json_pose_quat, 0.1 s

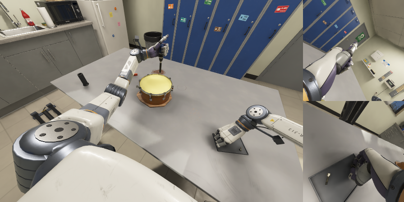R 486 -171 -1, 0 0 -100, -82 57 0, 4, tips 17 33 106, 18 62 108, 6 43 74, -9 40 66, -21 39 60. L 729 295 317, 0 -99 10, -99 -2 -16, 0, tips 66 -95 80, 21 -37 70, 5 -35 68, -12 -33 66, -27 -37 69. Base. Head 32 48. Camera 117 43 559, 57 36 -74, 54 -84 0
{"right": {"position": [0.486, -0.171, -0.001], "rotation": [0.000, 0.466, -0.885, -0.001], "gripper": 0.004, "thumb": [0.017, 0.033, 0.106], "index": [0.018, 0.062, 0.108], "middle": [0.006, 0.043, 0.074], "ring": [-0.009, 0.040, 0.066], "little": [-0.021, 0.039, 0.060]}, "left": {"position": [0.729, 0.295, 0.317], "rotation": [0.481, 0.433, -0.511, 0.566], "gripper": 0.000, "thumb": [0.066, -0.095, 0.080], "index": [0.021, -0.037, 0.070], "middle": [0.005, -0.035, 0.068], "ring": [-0.012, -0.033, 0.066], "little": [-0.027, -0.037, 0.069]}, "base": [0.000, 0.000, 0.000], "head": [0.566, 0.831]}

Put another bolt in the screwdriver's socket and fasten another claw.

{"right": {"position": [0.486, -0.168, 0.000], "gripper": 0.006, "index": [0.017, 0.062, 0.108]}, "left": {"position": [0.728, 0.295, 0.317], "rotation": [0.479, 0.434, -0.513, 0.565], "thumb": [0.064, -0.096, 0.080], "index": [0.022, -0.038, 0.066], "middle": [0.005, -0.038, 0.062], "ring": [-0.012, -0.035, 0.061], "little": [-0.027, -0.038, 0.067]}}
